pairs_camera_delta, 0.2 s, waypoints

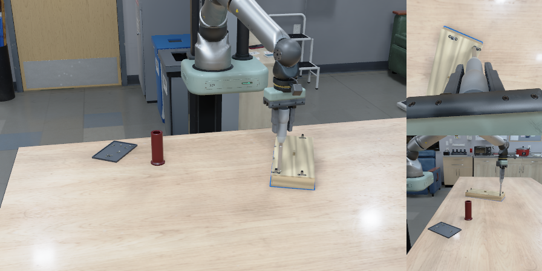R 231 -23 1535, 0 92 39, -95 12 -28, 35. Base. Camera 771, 0 -92 -39

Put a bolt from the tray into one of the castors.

position x=+0 y=-2 z=+0 rotation rx=+0.0 ry=-4.1 rz=-1.8 grip=-10 | base forward=+0 left=+0 turn_left=+0.0
